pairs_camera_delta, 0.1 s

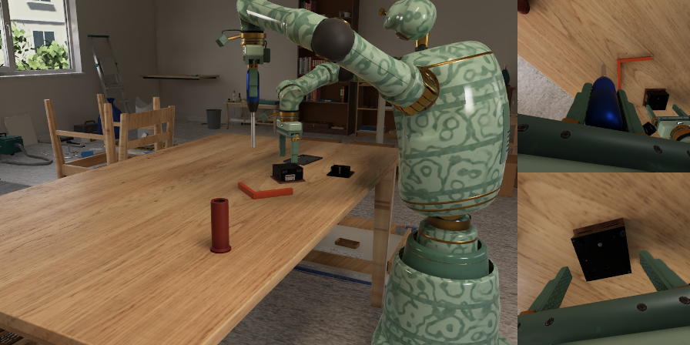R 100 -56 1605, -1 97 24, -32 -23 92, 98. L -16 -217 1274, 0 97 24, -8 -24 97, 34. Base. Camera 427, 0 -97 -25

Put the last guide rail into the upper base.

R: position x=+0 y=-21 z=-6 rotation rx=+0.0 ry=+0.0 rz=-0.1 | L: position x=+0 y=-1 z=+0 rotation rx=+0.1 ry=+0.0 rz=+0.0 grip=-34
